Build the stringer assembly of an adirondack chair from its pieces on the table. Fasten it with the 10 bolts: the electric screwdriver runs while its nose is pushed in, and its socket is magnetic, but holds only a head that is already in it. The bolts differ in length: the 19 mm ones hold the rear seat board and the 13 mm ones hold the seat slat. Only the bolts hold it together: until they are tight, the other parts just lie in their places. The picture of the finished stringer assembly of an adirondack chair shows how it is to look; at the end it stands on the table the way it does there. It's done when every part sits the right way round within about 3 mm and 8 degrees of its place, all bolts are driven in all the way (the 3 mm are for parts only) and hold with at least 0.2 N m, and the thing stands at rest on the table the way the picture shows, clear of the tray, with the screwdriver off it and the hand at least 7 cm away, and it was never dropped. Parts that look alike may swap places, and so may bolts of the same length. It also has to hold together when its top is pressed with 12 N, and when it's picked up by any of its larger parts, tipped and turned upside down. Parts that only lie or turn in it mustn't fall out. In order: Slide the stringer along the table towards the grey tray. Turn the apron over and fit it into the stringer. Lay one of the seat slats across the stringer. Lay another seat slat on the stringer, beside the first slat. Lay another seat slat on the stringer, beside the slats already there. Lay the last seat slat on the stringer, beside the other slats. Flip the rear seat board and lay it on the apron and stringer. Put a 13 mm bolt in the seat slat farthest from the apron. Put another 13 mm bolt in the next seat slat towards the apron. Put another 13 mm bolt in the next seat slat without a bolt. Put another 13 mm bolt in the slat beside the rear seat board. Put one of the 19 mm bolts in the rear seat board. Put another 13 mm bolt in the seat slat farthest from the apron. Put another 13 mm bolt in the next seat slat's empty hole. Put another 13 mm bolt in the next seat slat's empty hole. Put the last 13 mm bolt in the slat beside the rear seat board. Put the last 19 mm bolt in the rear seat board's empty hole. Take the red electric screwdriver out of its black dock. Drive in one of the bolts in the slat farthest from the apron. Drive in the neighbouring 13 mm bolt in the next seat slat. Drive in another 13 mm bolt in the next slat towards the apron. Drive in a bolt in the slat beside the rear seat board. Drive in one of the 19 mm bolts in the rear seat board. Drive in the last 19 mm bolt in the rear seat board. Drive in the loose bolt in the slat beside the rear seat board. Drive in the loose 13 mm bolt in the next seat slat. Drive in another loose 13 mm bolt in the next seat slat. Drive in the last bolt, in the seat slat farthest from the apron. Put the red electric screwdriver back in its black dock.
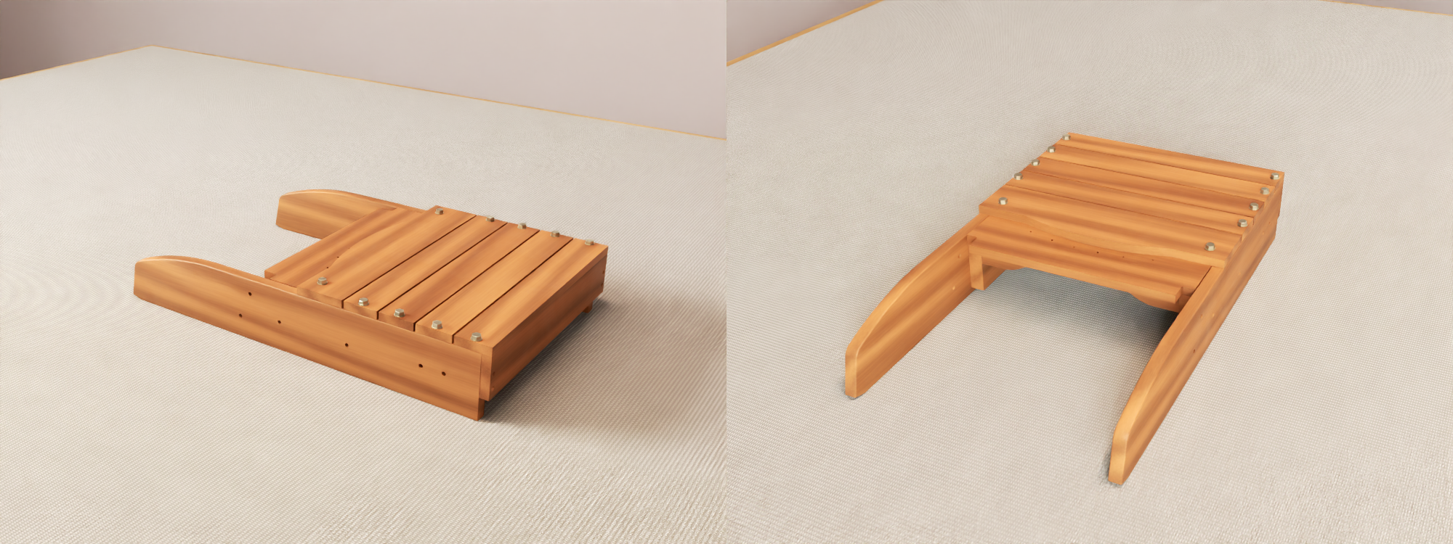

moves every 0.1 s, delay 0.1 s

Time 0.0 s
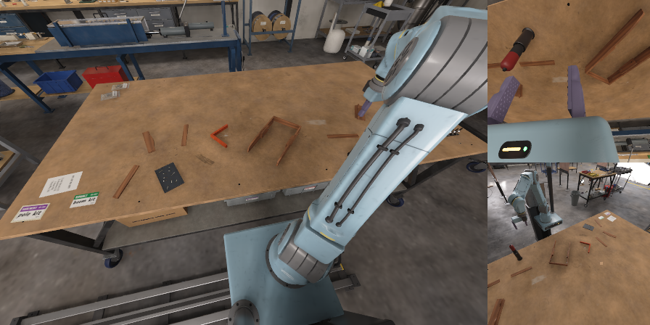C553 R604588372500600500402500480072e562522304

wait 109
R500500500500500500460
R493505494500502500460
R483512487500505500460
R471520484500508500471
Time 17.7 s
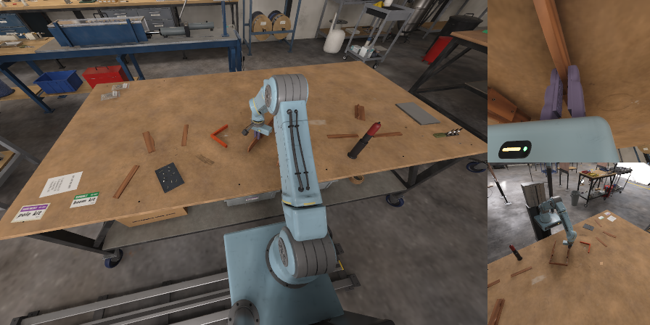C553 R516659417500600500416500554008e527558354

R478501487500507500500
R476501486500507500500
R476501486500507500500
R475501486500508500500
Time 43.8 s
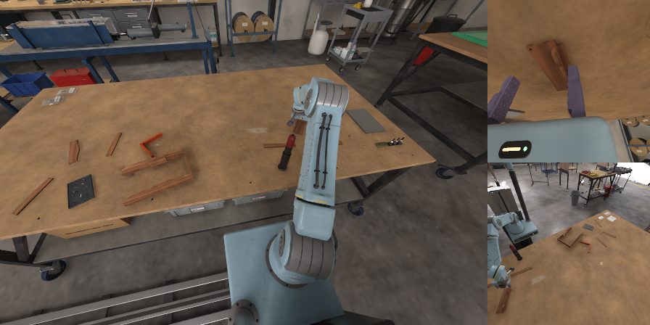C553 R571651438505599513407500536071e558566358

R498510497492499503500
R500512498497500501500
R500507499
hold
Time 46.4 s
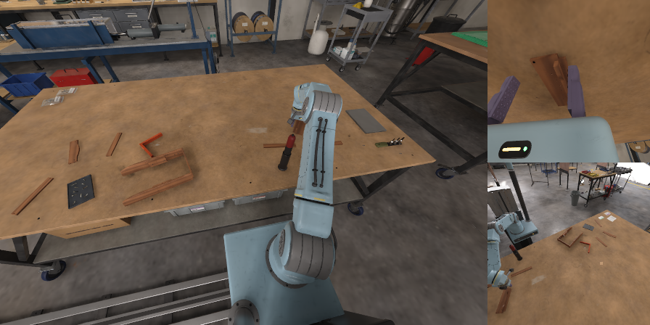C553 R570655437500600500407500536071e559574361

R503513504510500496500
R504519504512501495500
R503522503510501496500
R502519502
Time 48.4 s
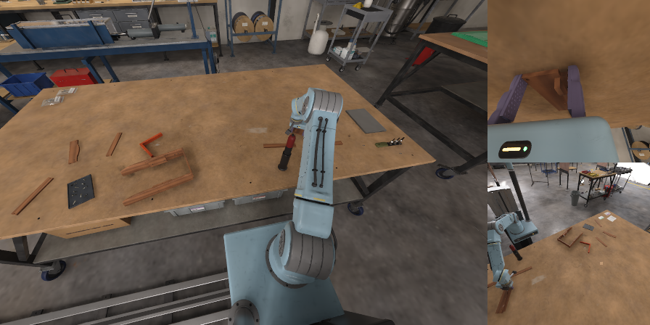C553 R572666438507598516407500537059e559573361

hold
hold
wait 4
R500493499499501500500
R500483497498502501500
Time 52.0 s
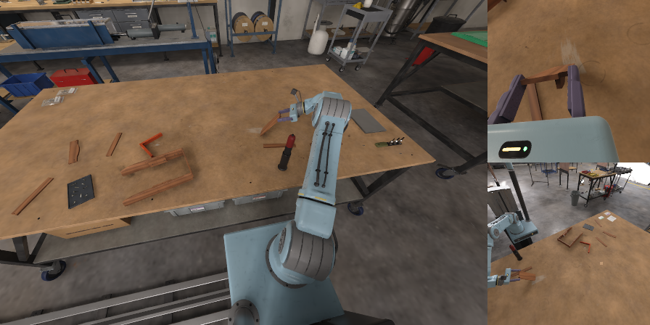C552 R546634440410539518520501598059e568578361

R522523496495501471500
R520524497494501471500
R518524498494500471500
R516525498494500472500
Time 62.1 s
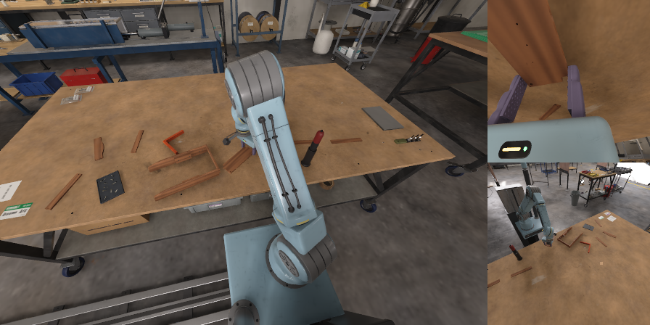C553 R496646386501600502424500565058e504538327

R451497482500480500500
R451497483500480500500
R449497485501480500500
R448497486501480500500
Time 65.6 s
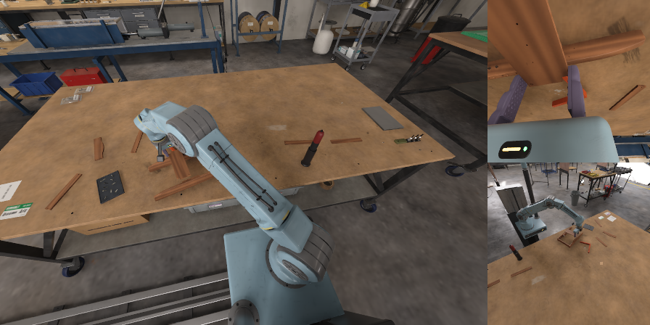C553 R409648374497600505411499454058e469564324

R501507498
R501503498
R501501498499500500500
R500503499497500499500
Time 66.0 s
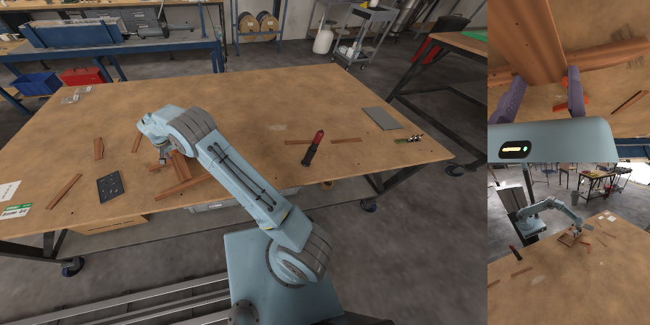C553 R410651374497600504411499454058e468565324

R500504500496500498500
R499504501497501498500
R500505501498500499500
R500505501498500499500
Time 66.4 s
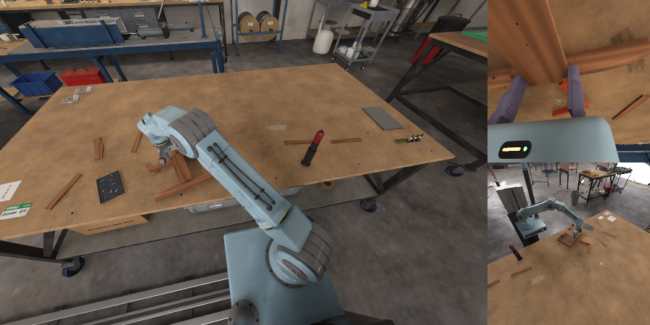C553 R410653374499600500411499455058e467568326

R501504501
R501504500500500500500
R500505500
R500505500
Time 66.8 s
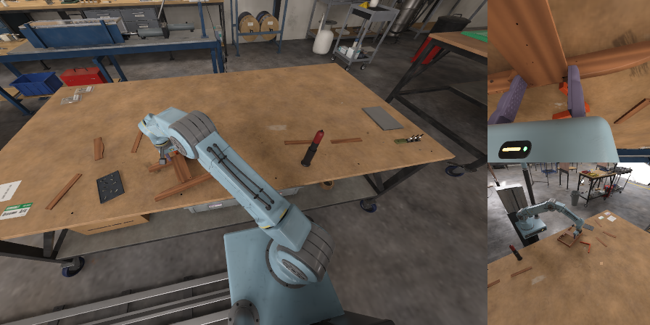C553 R410655374499600498411499454058e467570327

hold
hold
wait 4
R500501500500500500515
R500501500500500500509
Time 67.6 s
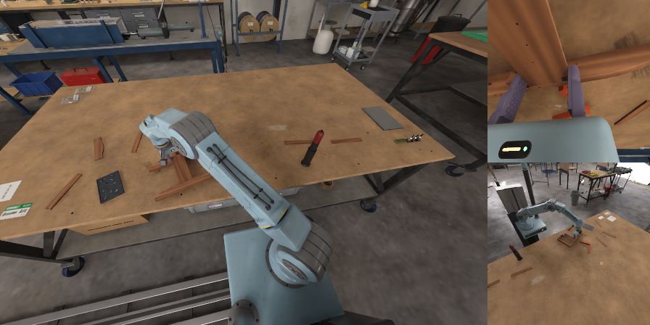C553 R410656374499600498411499454058e467570327

hold
hold
R500499499
R499494499
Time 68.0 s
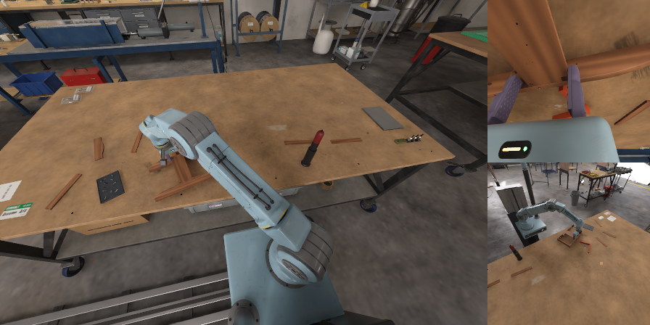C553 R410656374499600499411499454067e467571327

R499488498
R505484495
R513485491
R521488488
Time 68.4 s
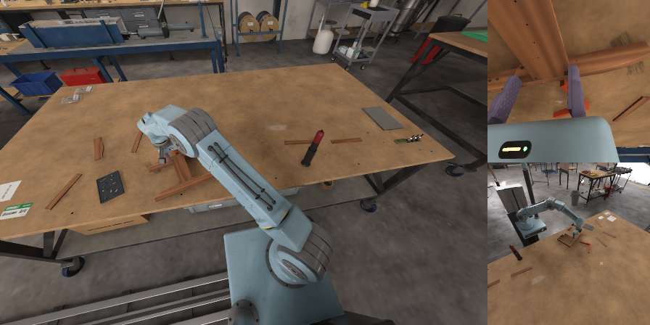C553 R411651372499600499411499454068e468567326

R526492486
R527494486
R526494485500499499500
R525494485
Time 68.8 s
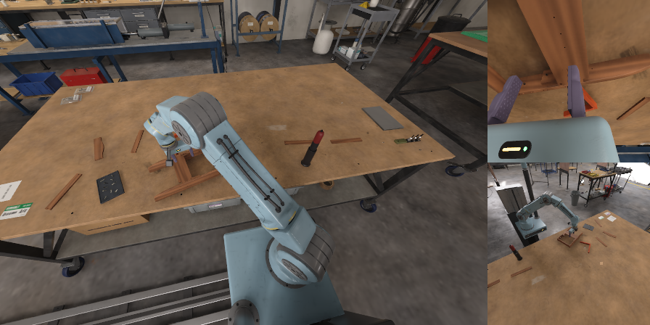C553 R422648366499600499411499454068e475555322

R525493485
R526493486501500500500
R526493486
R527493486
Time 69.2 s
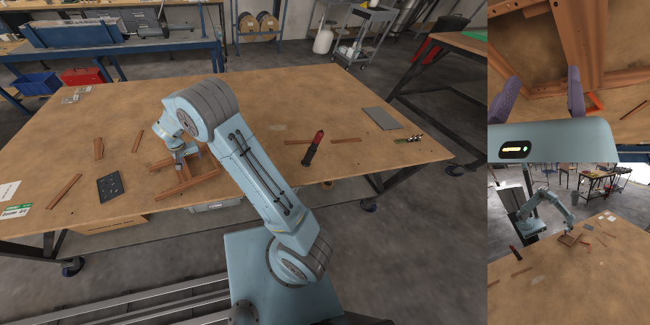C553 R433645360499600500411499454068e481545318

R525494487500499499500
R520495488
R514497491
hold
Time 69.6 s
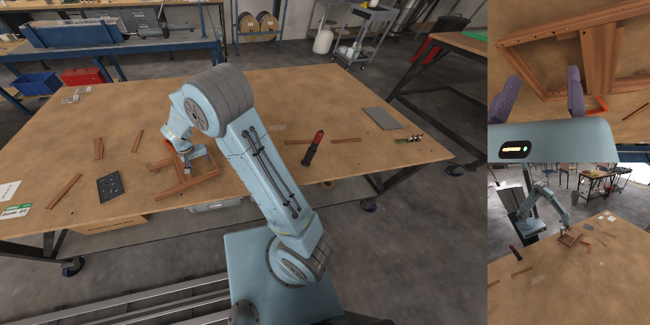C553 R443642354500600500412500453068e488538314

R502500499
hold
hold
hold
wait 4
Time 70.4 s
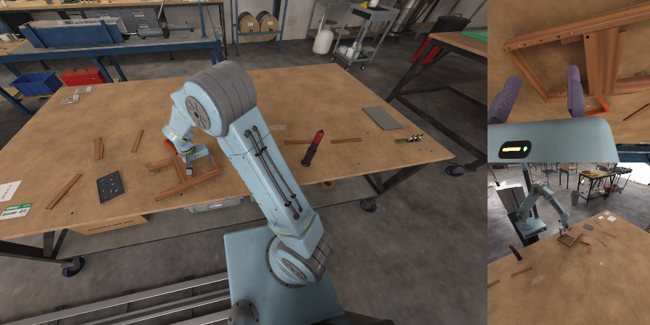C553 R444642354500600500412500453068e489537313

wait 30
R500500500500500500480
R509501506500505500500
R523502513500511500500
R535503519500517500500
R542502523500521501500
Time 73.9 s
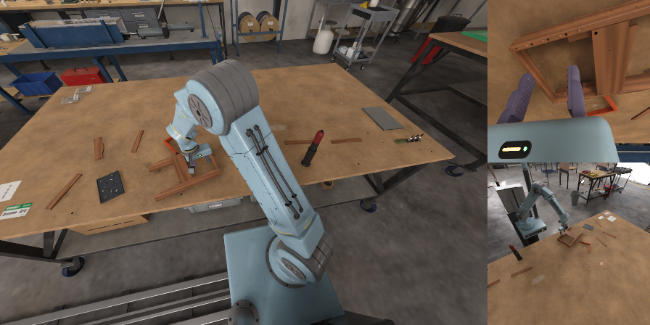C553 R447642356500600500409500457048e491536314

R545502525500522500500
R546502526500522500500
R546502526500523500500
R546502527500523500500
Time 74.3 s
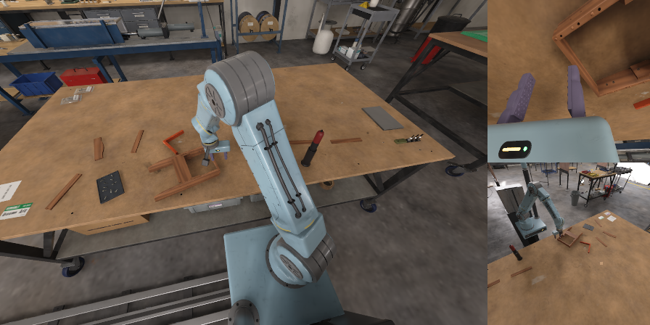C553 R465644366500600500401500487048e498535318

R544503526500522500500
R544503525500523500500
R545502524500523500500
R545501523500522500500
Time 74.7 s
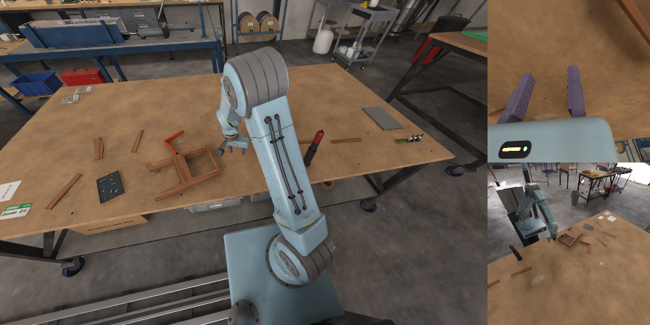C553 R487645379499600500404499526048e505536324

R545502525500523499500
R543503526500523500500
R544504526500522500500
R547504527500523500500
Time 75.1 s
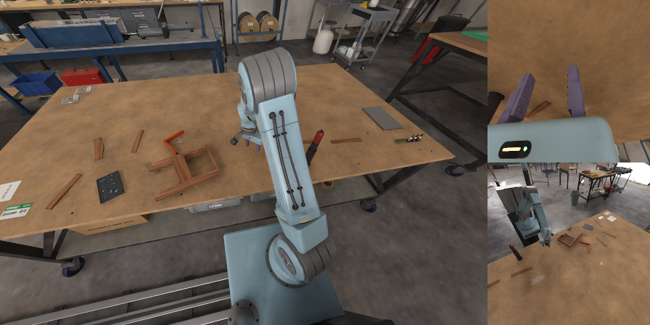C553 R507646390500600500418500557048e511538331

R545504526500523500500
R544503525500523500500
R545502525500522500500
R546502525500523500500
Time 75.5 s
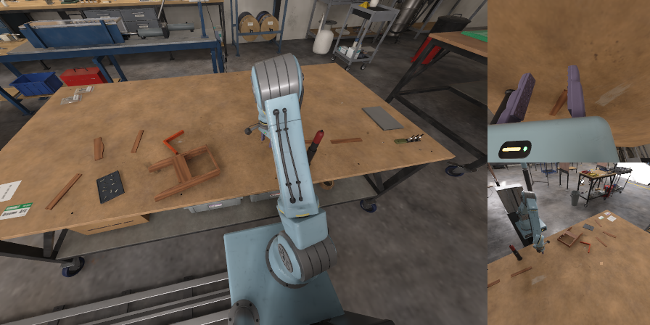C553 R526647401499600500443500582048e517544339

R546503526500523500500
R546503526500523499500
R545505525501522499500
R542507524501520500500
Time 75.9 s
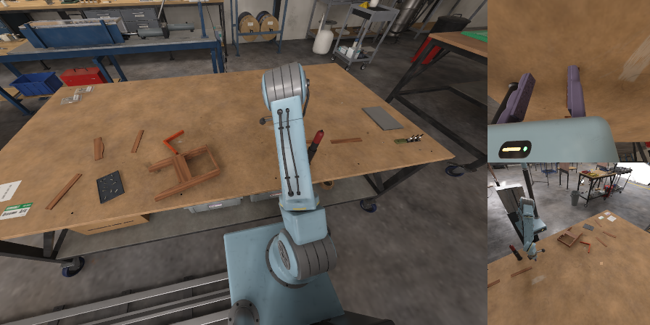C553 R546648412500600499474501597048e524552349

R529511517500514500500
R513516508500506500500e503517512
R502513502
hold
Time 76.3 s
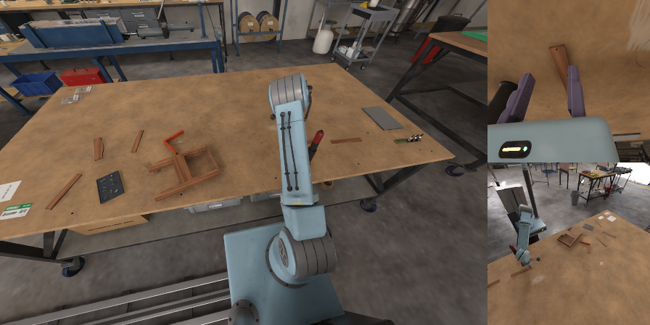C553 R559653420500600500495500600048e529561356

hold
hold
hold
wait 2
R505505500500501500490
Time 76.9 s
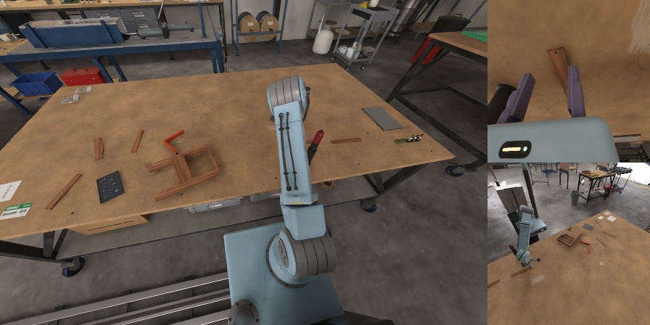C553 R559654420500600500495500600048e529561356

R514512499
R519519499
R518522499
R511520499
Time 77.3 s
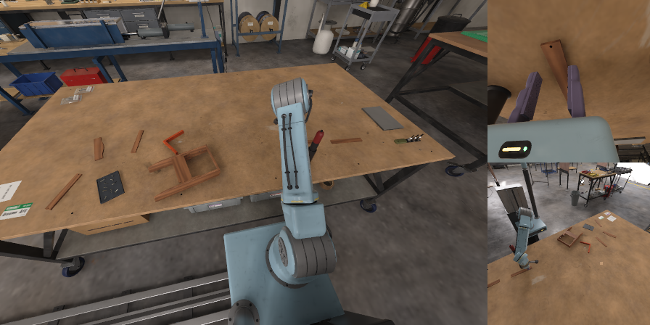C553 R564660419500600500496500600038e532564358

R506514499
R501510500
R500507501
R500504500
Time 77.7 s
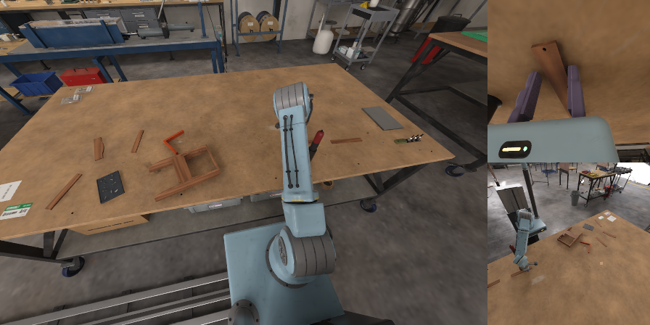C553 R567666419500600500495500600038e535568361

hold
R500501500
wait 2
R500500499
R500499498
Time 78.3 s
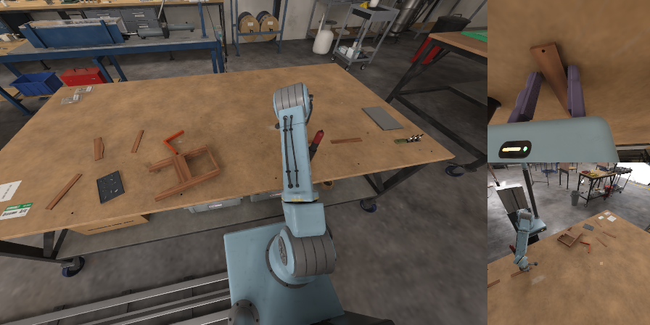C553 R567667419500600500495500600038e535569361

R500499497500500500481
hold
hold
hold
